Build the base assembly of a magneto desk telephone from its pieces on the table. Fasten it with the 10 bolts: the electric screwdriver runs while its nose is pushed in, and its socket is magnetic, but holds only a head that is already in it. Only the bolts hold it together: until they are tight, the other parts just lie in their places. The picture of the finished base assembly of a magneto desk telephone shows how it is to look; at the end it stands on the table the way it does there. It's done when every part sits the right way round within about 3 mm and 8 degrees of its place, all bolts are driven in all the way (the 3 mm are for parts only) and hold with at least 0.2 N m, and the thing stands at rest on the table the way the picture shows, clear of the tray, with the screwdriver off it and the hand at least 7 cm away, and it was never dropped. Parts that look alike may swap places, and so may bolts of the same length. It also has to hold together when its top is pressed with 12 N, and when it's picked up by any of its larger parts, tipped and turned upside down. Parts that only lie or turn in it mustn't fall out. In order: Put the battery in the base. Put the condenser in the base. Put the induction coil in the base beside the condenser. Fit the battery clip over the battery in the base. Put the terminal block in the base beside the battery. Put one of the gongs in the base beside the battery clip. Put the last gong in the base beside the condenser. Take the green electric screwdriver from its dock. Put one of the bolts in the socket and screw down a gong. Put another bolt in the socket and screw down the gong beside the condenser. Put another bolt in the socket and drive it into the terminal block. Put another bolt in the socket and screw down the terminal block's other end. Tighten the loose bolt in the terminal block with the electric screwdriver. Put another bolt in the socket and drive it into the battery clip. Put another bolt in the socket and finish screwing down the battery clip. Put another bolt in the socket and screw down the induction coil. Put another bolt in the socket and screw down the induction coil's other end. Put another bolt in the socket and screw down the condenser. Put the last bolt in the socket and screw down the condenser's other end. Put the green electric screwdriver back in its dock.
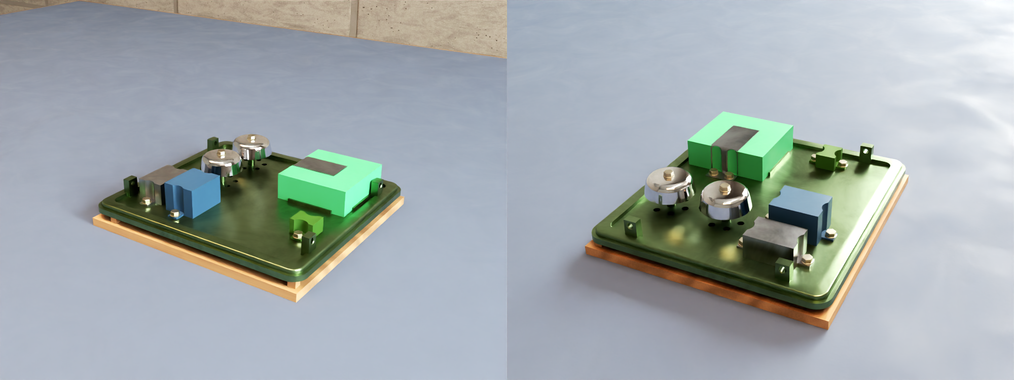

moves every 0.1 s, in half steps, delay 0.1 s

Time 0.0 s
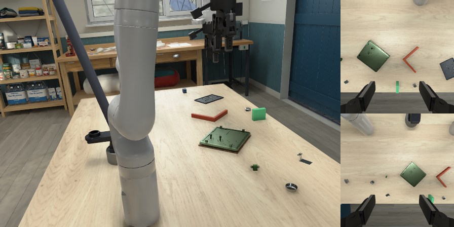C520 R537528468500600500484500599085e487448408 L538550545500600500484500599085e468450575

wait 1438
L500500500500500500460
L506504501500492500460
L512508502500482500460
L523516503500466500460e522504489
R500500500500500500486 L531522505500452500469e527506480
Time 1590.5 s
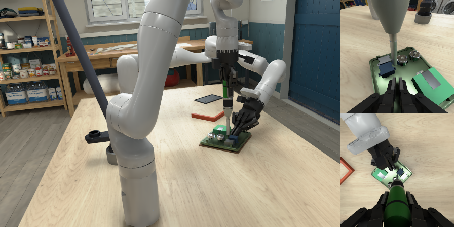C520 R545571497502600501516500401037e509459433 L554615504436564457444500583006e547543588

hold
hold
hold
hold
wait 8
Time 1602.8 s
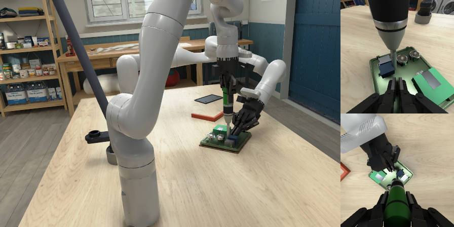C520 R546577496502600500516500401037e511461435 L554615504436564457444500583006e547543588

hold
hold
R500506500500502500500
hold
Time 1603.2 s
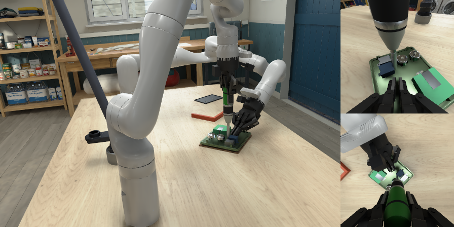C520 R546577496502600500516500401037e511461435 L554615504436564457444500583006e547543588

R498504499
R499500497
R499498497
R501498498
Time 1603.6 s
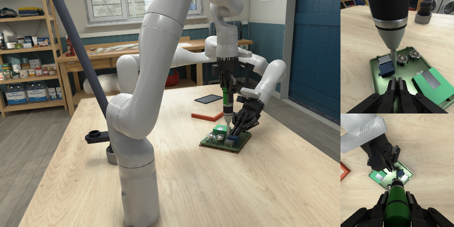C520 R546577496502600501516500401037e511460435 L554615504436564457444500583006e547543588

hold
R500500500
hold
hold
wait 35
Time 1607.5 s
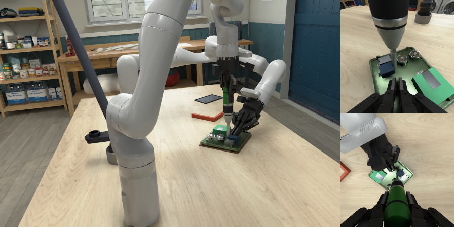C520 R546577496502600501516500401037e511460434 L554615504436564457444500583006e547543588

hold
hold
hold
hold
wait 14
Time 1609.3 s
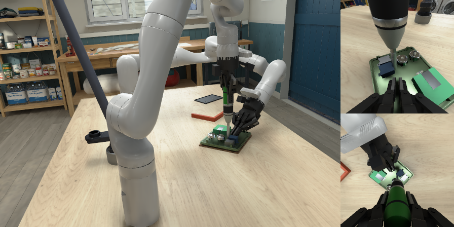C520 R546577496502600501516500401037e511460434 L554615504436564457444500583006e547543588

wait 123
R500496500
R500492500
R500480500
R497466501500500500500
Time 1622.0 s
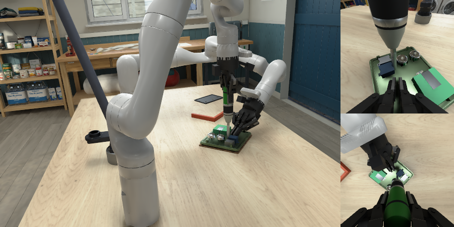C520 R546577496502600501516500401037e511460434 L554615504436564457444500583006e547543588

R498452504504500500500 L500502500
R494446508510500499500 L500496500
R492436519516500495500 L500484500501500498500
R483434532521500495500 L501470503
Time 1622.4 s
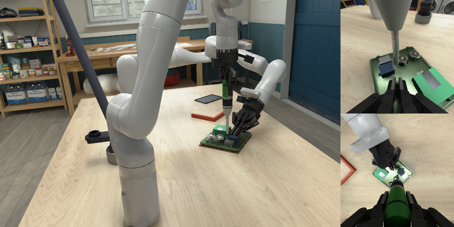C520 R545567498502600506516505401037e506456428 L554615504436564457444500583006e547542588

R479438548528500495500 L503456515502500496500
R477446565532500495500 L501452532506500494500e488458527
R475458575532500495500 L500452555507498490500
R475468575531500494500 L499462574510498490500
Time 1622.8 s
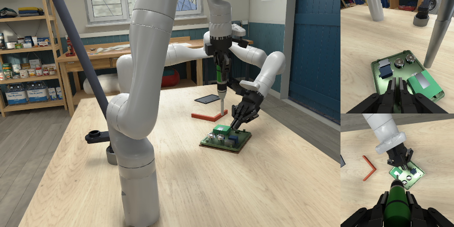C520 R541556507506597523516522404037e500453423 L554607507438567458444500583006e546536591

R475478568528500495500 L501468591511498488500
R478484558525500495500 L501474600512500486500
R484492542517500498500 L504482607512500486500
R491494525512500499500 L502488606512500486500
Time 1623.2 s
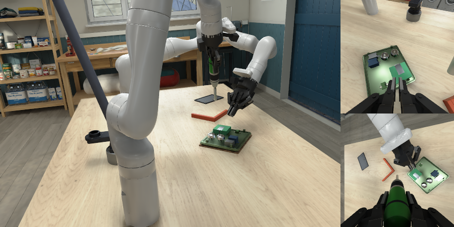C520 R535551522510590543518541411037e497452421 L554600528447577464443499582006e536521607

R497496510505500498500 L500494606512498486500e453462563
L499496608512498486500
L499498608512500486500
L498496606512500486500
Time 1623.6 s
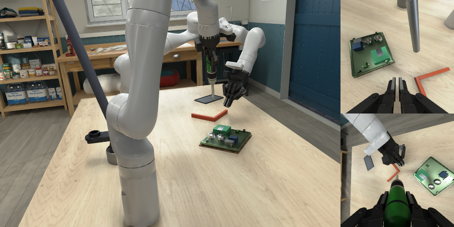C520 R535551525510588546518544412037e496452421 L554599548455584469442498581006e528515617

L499500608512498486500
L501502607510498485500
L500502606510498485500
L498502606512498486500e443478542
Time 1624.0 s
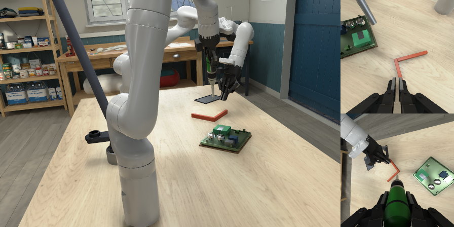C520 R535551525510588546518544412037e496452421 L554599573465591476441498580006e513506630

L499504604513498484500
L500508606513498484500
L500510609512498486500
L499512608512498486500e444494536
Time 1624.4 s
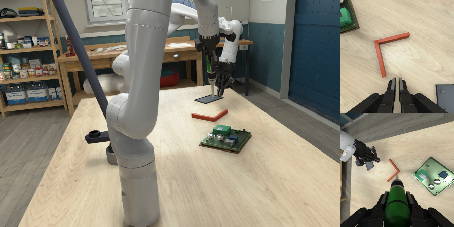C520 R535551525510588546518544412037e496452421 L554600593475595483439498579006e504503636

L500514606511498483500
L498518606511498483500
L501522603511498483500
L503528597510498485500
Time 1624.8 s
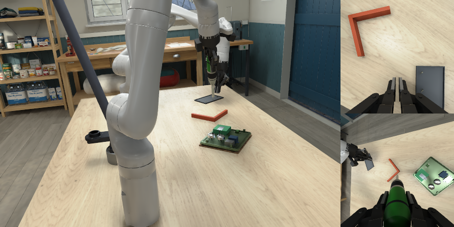C520 R535551525510588546518544412037e496452421 L554603616486599490438499578006e493502644

L502534590510498485500e462516529
L501538578509498487500
L501536557508498489500
L502532538506500492500
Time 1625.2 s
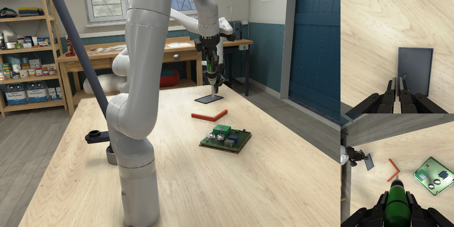C520 R535551524510588546518544412037e496452421 L554610637497600498437500577006e483505651

L501522519505500496500
L499514506
hold
L501502498501500498500
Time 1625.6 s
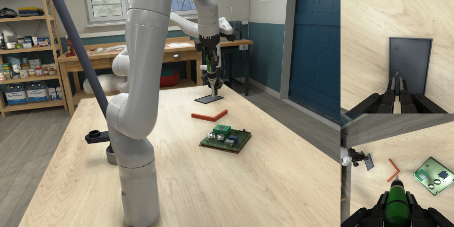C520 R535551525510588546518544412037e496452421 L554614641500600500437500577006e482506652

hold
L500498500
hold
hold
